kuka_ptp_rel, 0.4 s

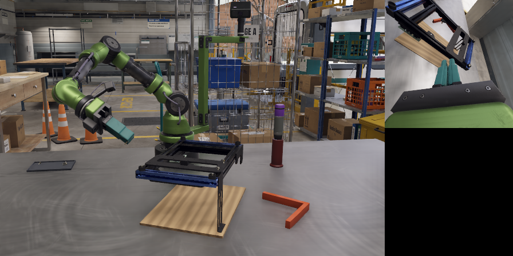R joints -46 -49 -119 94 -4 81 1, 155 -396 190, 82 27 -51, 57 -49 66, 6. Camera 859 -1052 431, -58 78 -22, 80 60 0

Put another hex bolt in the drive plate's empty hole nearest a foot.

PTP_REL {A1 -3.22, A2 -1.95, A3 -3.07, A4 0.65, A5 10.71, A6 -2.94, A7 9.04}
GRIP(0.0)
